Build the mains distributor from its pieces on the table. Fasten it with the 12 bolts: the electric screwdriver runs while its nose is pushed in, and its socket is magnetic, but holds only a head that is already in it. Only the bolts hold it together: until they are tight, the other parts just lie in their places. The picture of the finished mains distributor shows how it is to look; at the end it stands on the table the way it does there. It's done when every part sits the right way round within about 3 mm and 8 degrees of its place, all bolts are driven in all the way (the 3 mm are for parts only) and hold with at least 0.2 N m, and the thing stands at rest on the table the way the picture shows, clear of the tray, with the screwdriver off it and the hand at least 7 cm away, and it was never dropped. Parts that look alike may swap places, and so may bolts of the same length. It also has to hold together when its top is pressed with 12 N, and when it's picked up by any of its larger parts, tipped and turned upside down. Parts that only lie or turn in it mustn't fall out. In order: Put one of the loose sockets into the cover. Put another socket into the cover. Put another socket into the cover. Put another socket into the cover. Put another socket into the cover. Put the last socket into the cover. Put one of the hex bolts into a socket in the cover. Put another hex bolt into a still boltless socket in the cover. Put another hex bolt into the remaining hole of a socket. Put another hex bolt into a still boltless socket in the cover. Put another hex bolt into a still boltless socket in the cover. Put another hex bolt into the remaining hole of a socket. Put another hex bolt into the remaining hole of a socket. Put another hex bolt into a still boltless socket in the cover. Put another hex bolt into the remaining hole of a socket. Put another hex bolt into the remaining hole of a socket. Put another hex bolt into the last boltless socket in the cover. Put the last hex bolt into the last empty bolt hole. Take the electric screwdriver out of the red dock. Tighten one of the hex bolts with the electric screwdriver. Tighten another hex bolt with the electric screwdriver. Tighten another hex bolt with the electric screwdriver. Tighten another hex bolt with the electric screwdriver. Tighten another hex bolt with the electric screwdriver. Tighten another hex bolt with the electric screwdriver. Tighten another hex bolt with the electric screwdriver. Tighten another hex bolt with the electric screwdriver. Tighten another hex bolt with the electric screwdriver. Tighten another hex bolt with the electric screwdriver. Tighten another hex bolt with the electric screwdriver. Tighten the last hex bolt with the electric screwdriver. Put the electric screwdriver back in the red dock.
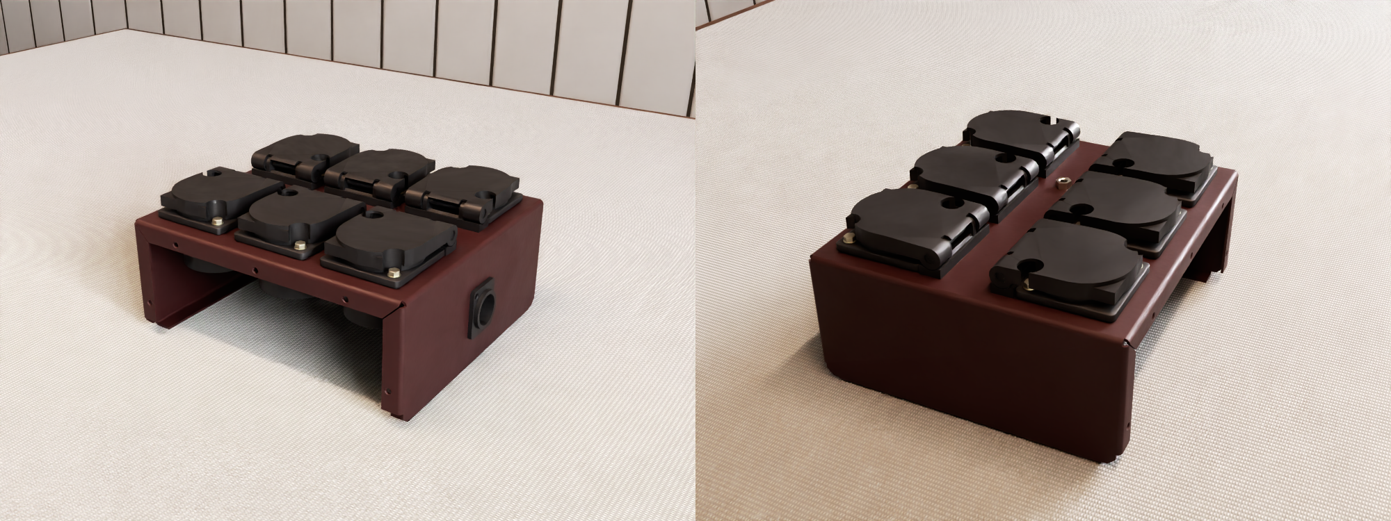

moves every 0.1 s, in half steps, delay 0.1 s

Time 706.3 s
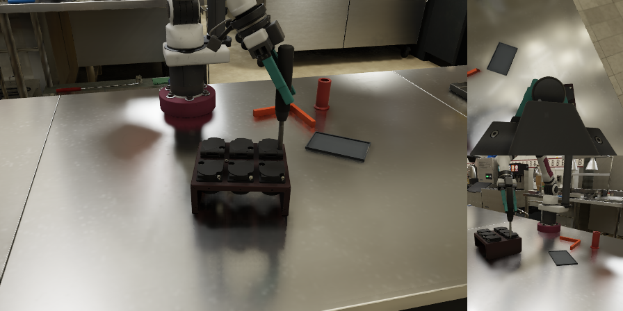C531 R527582442550586489480499402030

hold
hold
hold
hold
hold
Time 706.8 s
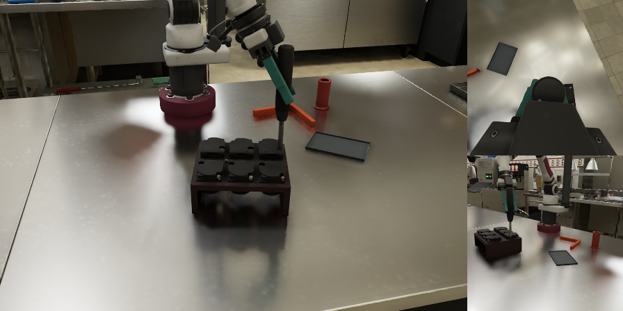C531 R527582442550586489480499402030

hold
hold
hold
hold
hold
